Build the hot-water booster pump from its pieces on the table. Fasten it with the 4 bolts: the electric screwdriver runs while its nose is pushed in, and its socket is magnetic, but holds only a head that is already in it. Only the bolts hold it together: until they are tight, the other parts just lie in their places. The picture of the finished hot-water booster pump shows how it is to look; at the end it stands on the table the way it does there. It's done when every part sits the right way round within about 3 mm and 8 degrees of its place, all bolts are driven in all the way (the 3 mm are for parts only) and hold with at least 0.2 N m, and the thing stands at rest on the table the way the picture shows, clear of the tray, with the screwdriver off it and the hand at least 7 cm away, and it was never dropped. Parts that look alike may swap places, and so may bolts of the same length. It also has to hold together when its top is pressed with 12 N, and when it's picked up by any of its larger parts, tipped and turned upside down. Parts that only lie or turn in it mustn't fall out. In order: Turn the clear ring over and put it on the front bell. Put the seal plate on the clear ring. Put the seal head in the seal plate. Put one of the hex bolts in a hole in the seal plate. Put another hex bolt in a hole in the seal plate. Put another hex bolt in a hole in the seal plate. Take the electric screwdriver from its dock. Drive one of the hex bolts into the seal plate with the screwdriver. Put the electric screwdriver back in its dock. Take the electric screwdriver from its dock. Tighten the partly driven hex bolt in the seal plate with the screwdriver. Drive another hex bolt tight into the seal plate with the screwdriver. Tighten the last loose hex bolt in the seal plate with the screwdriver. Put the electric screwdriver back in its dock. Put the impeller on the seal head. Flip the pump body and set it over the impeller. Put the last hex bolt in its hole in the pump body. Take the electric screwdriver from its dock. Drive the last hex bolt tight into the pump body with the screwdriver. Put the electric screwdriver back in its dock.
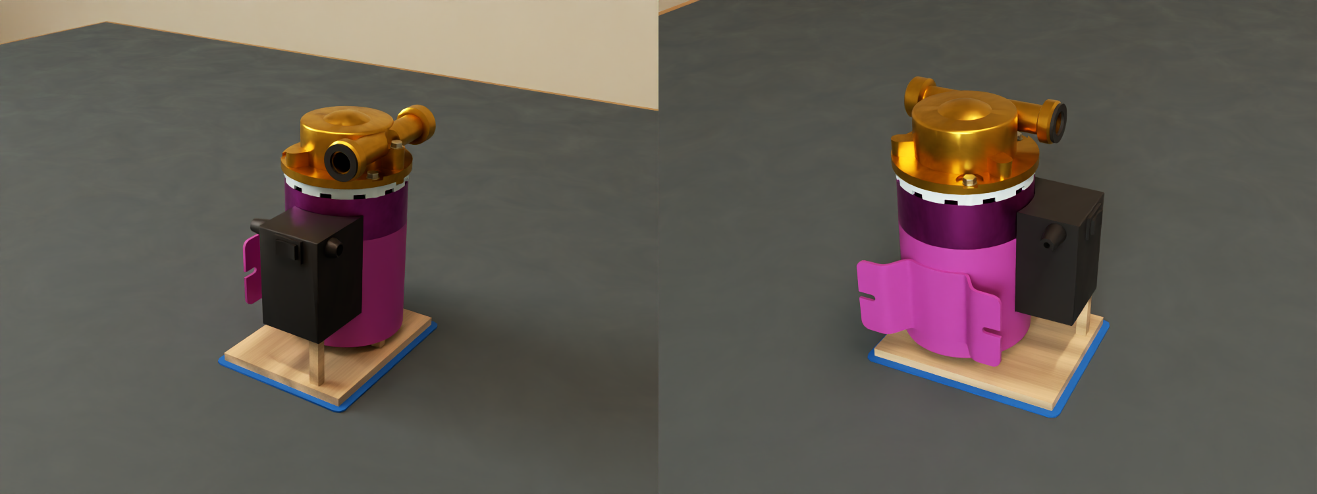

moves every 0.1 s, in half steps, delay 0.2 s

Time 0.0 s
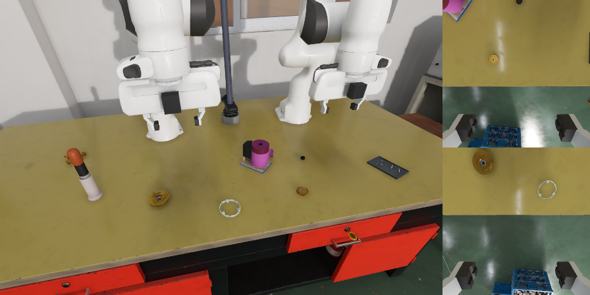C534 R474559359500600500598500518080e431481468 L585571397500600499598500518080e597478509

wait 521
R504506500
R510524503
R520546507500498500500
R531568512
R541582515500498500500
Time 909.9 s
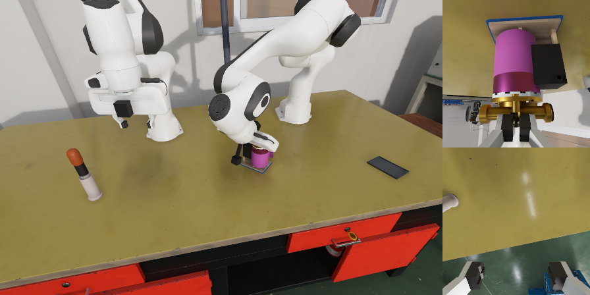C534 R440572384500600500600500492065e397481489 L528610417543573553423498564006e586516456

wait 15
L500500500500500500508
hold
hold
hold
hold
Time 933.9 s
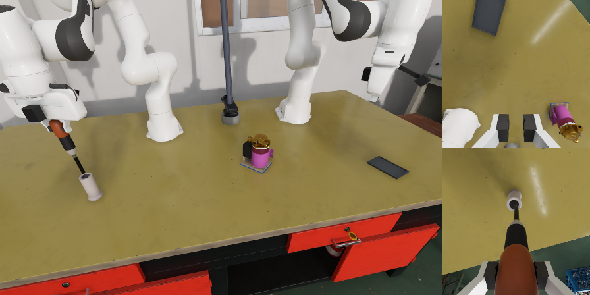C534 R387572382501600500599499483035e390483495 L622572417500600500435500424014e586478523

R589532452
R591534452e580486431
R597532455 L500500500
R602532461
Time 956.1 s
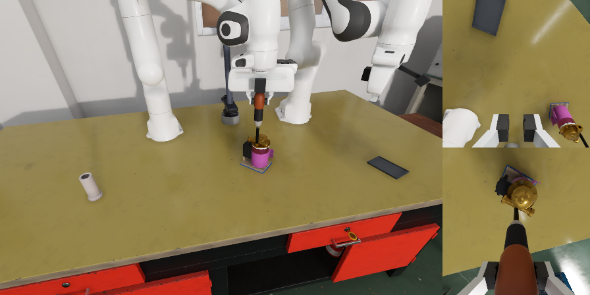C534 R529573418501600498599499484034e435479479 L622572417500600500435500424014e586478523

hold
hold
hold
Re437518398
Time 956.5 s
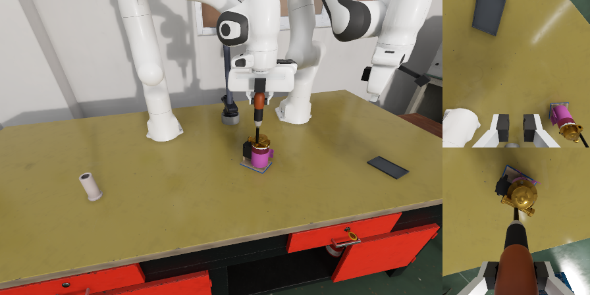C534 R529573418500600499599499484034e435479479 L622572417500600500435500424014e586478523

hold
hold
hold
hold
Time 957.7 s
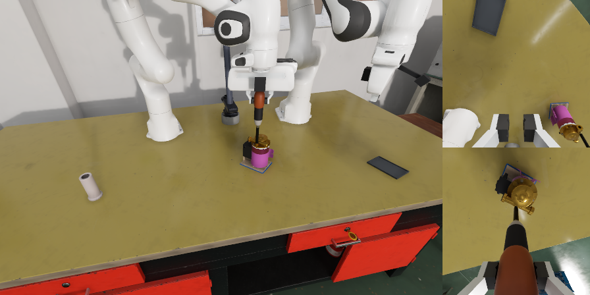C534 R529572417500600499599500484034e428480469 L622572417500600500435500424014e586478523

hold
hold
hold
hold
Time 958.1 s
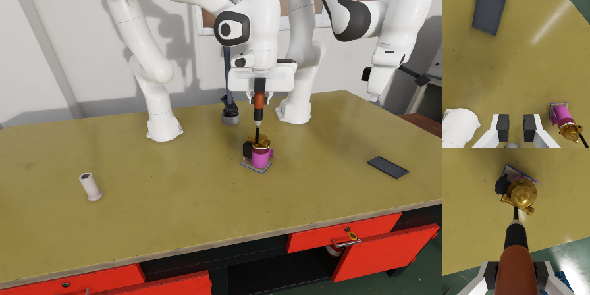C534 R529572417501600498599499484034e427480468 L622572417500600500435500424014e586478523

hold
hold
hold
hold
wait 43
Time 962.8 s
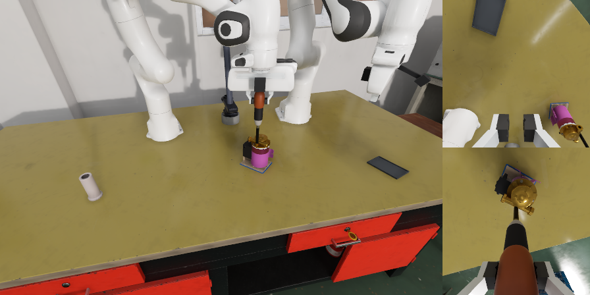C534 R529572417501600498599499484034e427480468 L622572417500600500435500424014e586478523

hold
hold
hold
hold
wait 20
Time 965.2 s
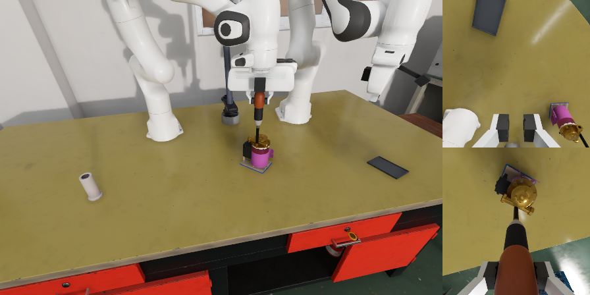C534 R529572417501600498599499484034e427480468 L622572417500600500435500424014e586478523

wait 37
R500494500
R500478500
R498458498
R486438495
R465436490
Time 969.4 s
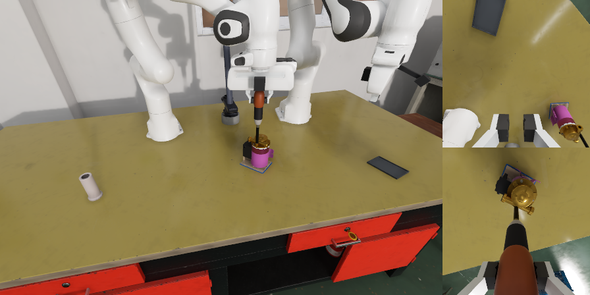C534 R529569418501600498599498483034e424481467 L622572417500600500435500424014e586478523

R435458480
R410486472
R400504467
R400512467
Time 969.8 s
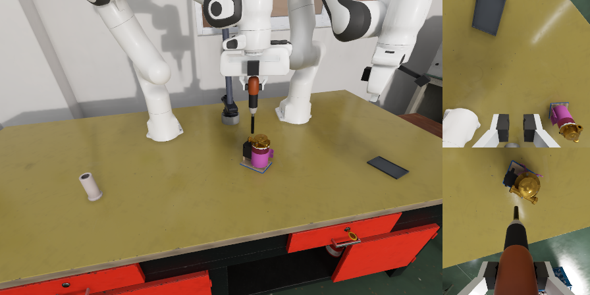C534 R518559414502600497599498484034e407484462 L622572417500600500435500424014e586478523

R400516469
R400518471
R400520473
R400522473
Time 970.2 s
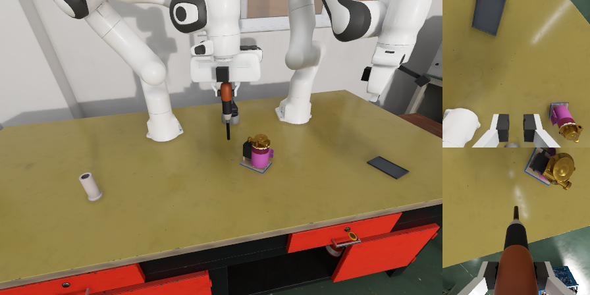C534 R497562407502600497599498484034e388490463 L622572417500600500435500424014e586478523

R398522471
R396520471
R396514471
R396506473
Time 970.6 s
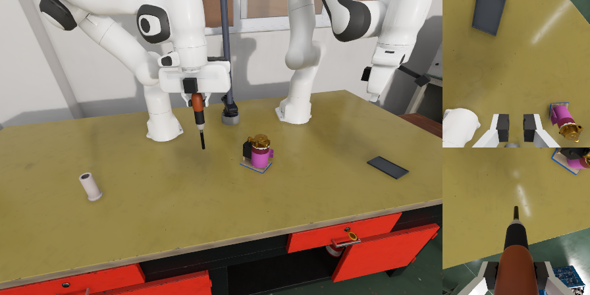C534 R475567401502600498599498484034e373497469 L622572417500600500435500424014e586478523

R394500475
R394498477502502502500
R396496479
R400494479500500502500
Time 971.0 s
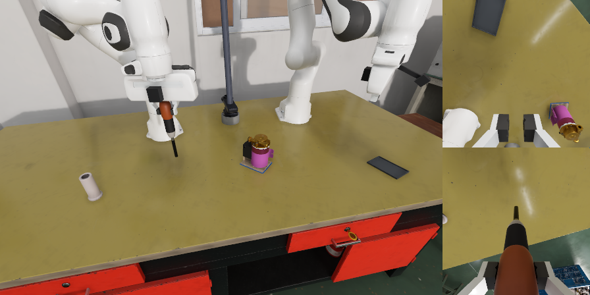C534 R452569396502600498599498484034e363504479 L622572417500600500435500424014e586478523

R400492481
R396490481
R393486481
R393484483
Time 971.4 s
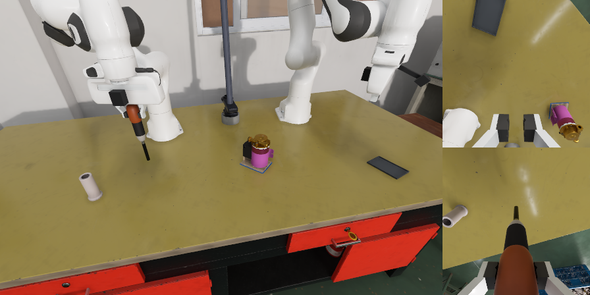C534 R430568391501600498599498484034e357509489 L622572417500600500435500424014e586478523

R391482487
R393482489
R397486489
R401498489
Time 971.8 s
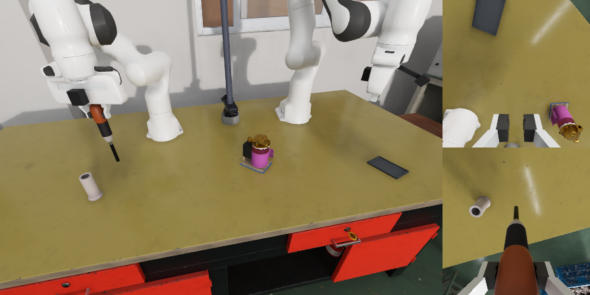C534 R406565388502600498599498484034e354514498 L622572417500600500435500424014e586478523

R407518492
R423532493
R456536495
R486530499
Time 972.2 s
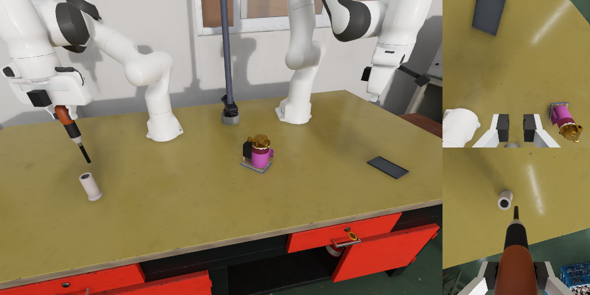C534 R385567386502600499599498484034e352517503 L622572417500600500435500424014e586478523

R500516500500500502500
hold
hold
hold
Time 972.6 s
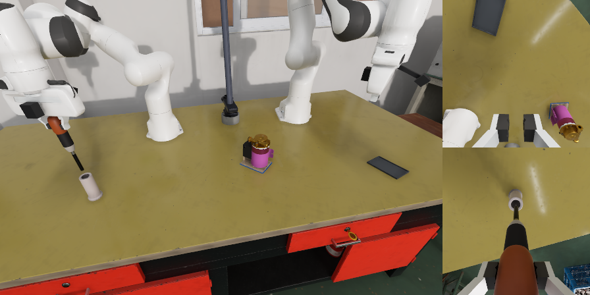C534 R382572386501600499599499484034e352517503 L622572417500600500435500424014e586478523

hold
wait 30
R500502500
R500516500
R500532500
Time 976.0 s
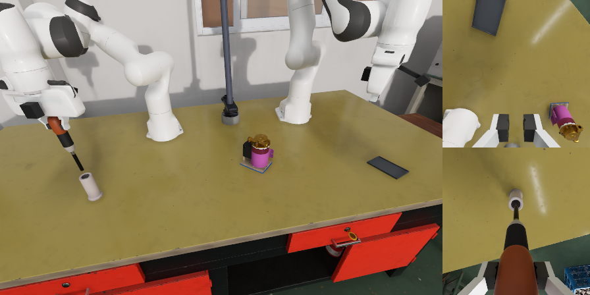C534 R382572386501600499599499484034e352517503 L622572417500600500435500424014e586478523

R500544500
R498548498498500502500e492514497
R498548500
R500546502500500500500
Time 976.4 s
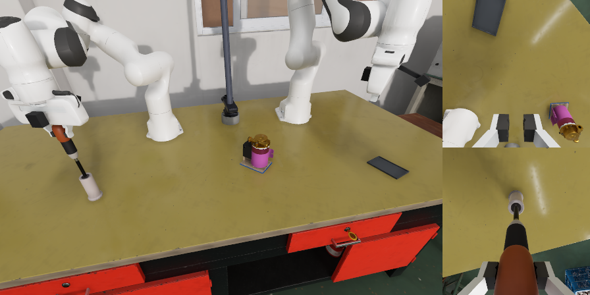C534 R381581386500600498599500484034e351519502 L622572417500600500435500424014e586478523

R500546502
R498546500
R500538500
R502528502
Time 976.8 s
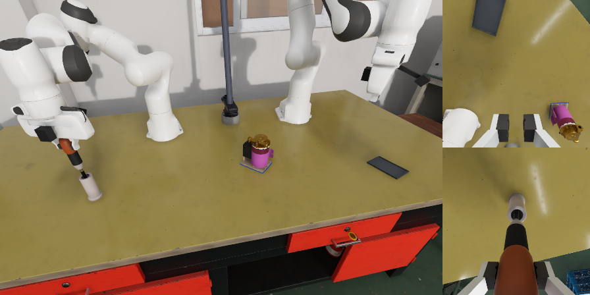C534 R381592386500600499599500483034e350521501 L622572417500600500435500424014e586478523

R502514502
hold
hold
hold
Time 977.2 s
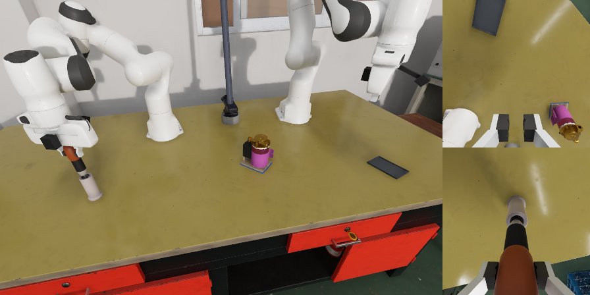C534 R382596386500600498599500484034e349522500 L622572417500600500435500424014e586478523

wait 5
R500502500
R500514500
R502526500e503490492
R502524500
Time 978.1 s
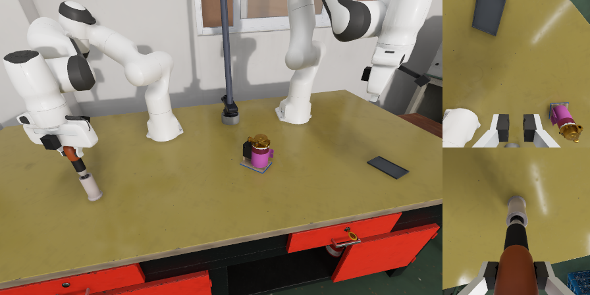C534 R382597386500600498599500484034e349522500 L622572417500600500435500424014e586478523

hold
hold
R500498500
hold
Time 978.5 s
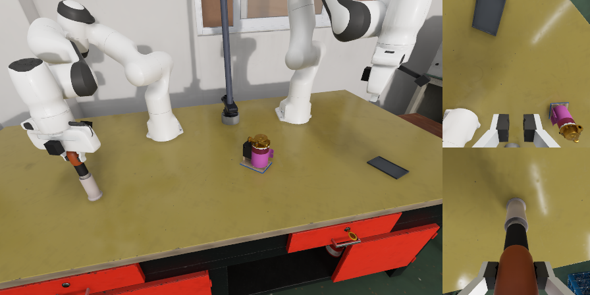C534 R382601386500600498599500484034e350521499 L622572417500600500435500424014e586478523

hold
R500500500500500500518
hold
hold
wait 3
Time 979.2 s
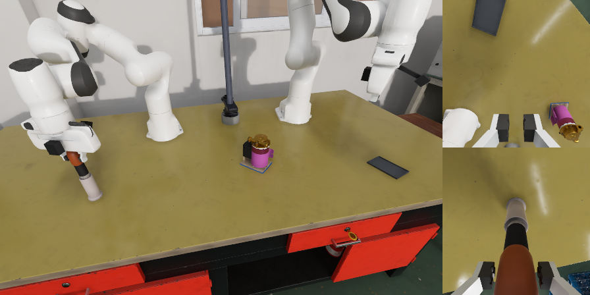C534 R382601386500600498599500484052e350521499 L622572417500600500435500424014e586478523

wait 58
R500492500
R500478498
R498460498
R498442500
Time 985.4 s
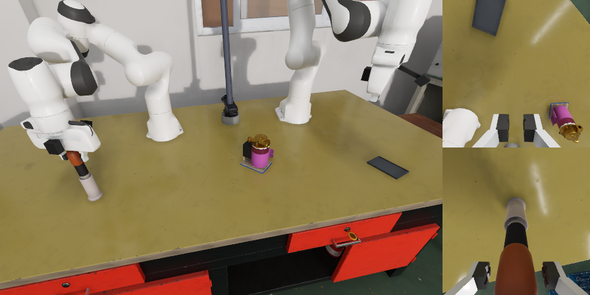C534 R382599386500600498599500484052e350520499 L622572417500600500435500424014e586478523

R500430500
R500426502
R500436502
R500456502
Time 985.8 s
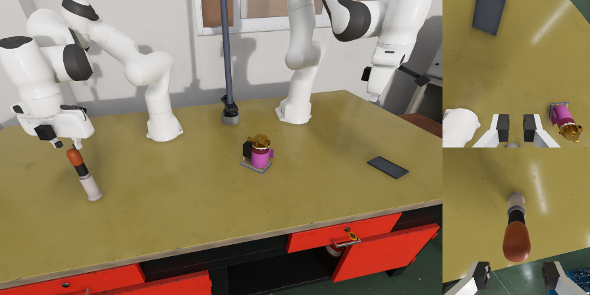C534 R382585386500600498599500484052e353517502 L622572417500600500435500424014e586478523

R498476502
hold
hold
hold
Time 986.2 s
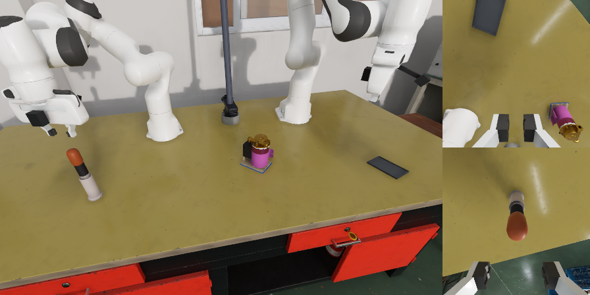C534 R381578386500600498599500484052e354515504 L622572417500600500435500424014e586478523

hold
hold
hold
hold
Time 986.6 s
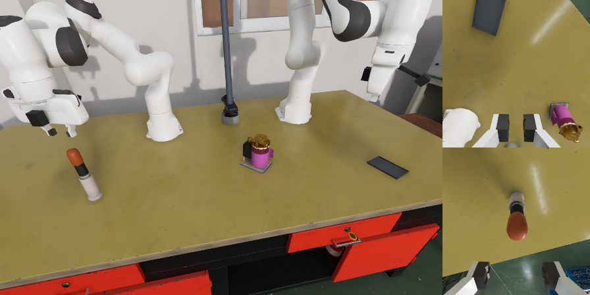C534 R381578386500600498599500484052e354515504 L622572417500600500435500424014e586478523

hold
hold
hold
hold
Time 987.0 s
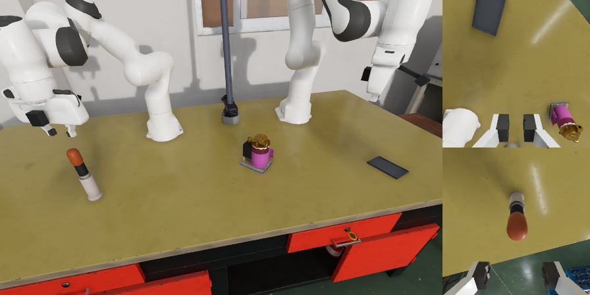C534 R381578386500600498599500484052e354515504 L622572417500600500435500424014e586478523

done
